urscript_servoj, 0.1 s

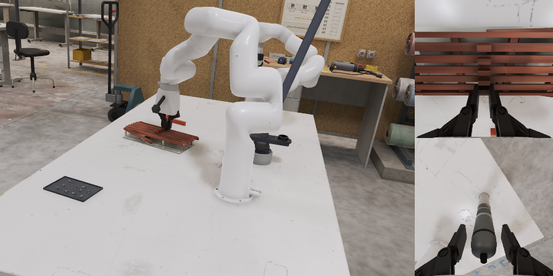R joints 24 -82 -63 121 -68 108 11, 126 -742 219, 0 0 -100, -64 -77 -1, 60. L joints 63 22 -16 116 8 44 118, 412 -53 76, 0 1 -100, 97 -24 0, 17. Camera -16 1429 593, 15 -93 -35, -97 -20 10
servoj([0.4219, -1.4376, -1.0953, 2.1179, -1.1920, 1.8924, 0.1870]) # right
rq_move(83) # right
servoj([1.0990, 0.3886, -0.2833, 2.0176, 0.1437, 0.7596, 2.0575]) # left
rq_move(207) # left

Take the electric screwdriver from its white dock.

rq_move(198) # right
servoj([1.0987, 0.3899, -0.2835, 2.0179, 0.1438, 0.7603, 2.0574]) # left
rq_move(229) # left
